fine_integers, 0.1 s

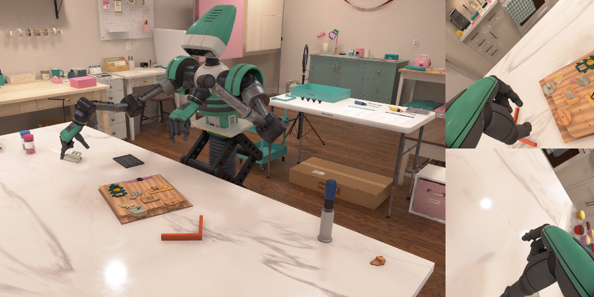R 640 -276 103, -25 -24 -94, 96 -17 -21, 72, tips 15 -12 123, 16 105 124, 6 43 74, -10 41 66, -21 39 59. L 532 304 275, 1 0 -100, -99 16 0, 18, tips 15 -23 125, 15 -69 126, 6 -43 74, -10 -40 66, -21 -39 60. Base. Camera 1406 1309 713, -70 -63 -34, -68 74 2
64010,-27550,10349,23258,20100,-5540,7159,1542,-1225,12302,1558,10530,12388,611,4337,7414,-1005,4059,6585,-2140,3933,5920,53184,30360,27485,-20299,23901,-18,1792,1481,-2346,12458,1479,-6934,12568,636,-4344,7408,-976,-4012,6629,-2129,-3890,5959,0,0,0

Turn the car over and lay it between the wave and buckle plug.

63478,-31805,10090,25550,16972,-6059,7173,1609,-1234,12337,1551,10499,12455,611,4338,7425,-1003,4059,6594,-2136,3939,5922,53177,30342,27517,-20297,23903,-18,1755,1481,-2354,12458,1487,-6852,12547,634,-4342,7415,-978,-4017,6564,-2101,-3891,5885,1,-8,-1
